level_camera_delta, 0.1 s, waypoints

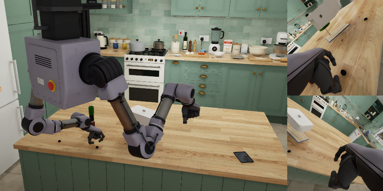R 231 588 1272, 0 100 0, 46 0 89, 17, tips 15 24 108, 23 69 110, 5 44 74, -11 40 66, -27 37 59. L -291 873 1548, 0 100 0, -74 0 -68, 17, tips 15 -24 109, 23 -68 110, 5 -44 74, -11 -40 66, -27 -37 59. Base. Camera 901, 0 33 94, 100 -1 0

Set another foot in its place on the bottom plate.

R500500500500500500499t500499500i500499500m500500499r500500500l500500499 L502509497500500500501t500499500i500500499m500500500r500500500l500500500 B500499500
